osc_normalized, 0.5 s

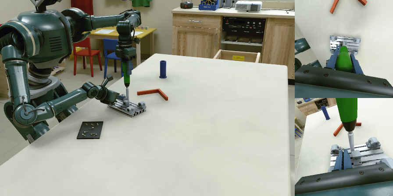R 380 71 53, 30 83 -47, 94 -34 0, 3. L 414 81 194, 0 1 -100, 87 -50 0, 36. Base. Camera 1052 -1245 682, -34 85 -39, 93 37 -1

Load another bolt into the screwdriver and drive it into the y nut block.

[0.014, 0.035, -0.125, 0.003, 0.002, 0.000, 1.00, 0.000, 0.000, -0.006, 0.000, 0.000, 0.000, 0.52, 0.000, 0.000, 0.000]
